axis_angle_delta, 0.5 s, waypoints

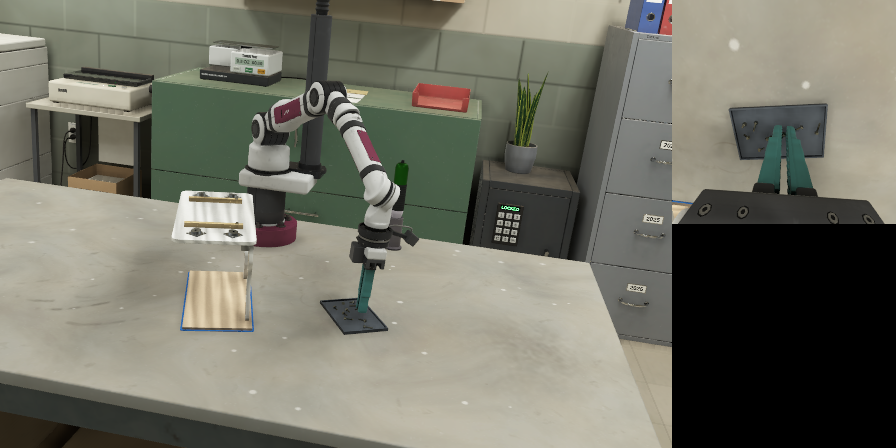R 393 322 30, 1 -6 -100, 92 38 -1, 6. Camera 1778 473 669, -94 -15 -32, -19 98 9

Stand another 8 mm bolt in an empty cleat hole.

position: 0.5 -10.8 11.2; rotation: 0.65 0.65 -0.39 34.6; gripper: 0.0
